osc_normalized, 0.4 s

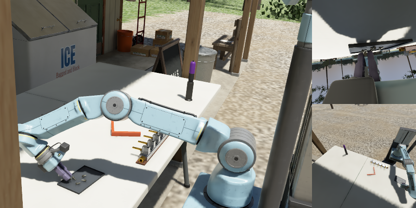R 594 145 29, -69 -19 -69, 26 -96 0, 8. Base. Camera -12 1024 720, 31 -88 -36, -93 -36 9

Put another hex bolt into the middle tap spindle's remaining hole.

[-0.102, -0.268, 0.259, -0.231, -0.158, -0.156, 1.00, 0.000, 0.000, 0.000]
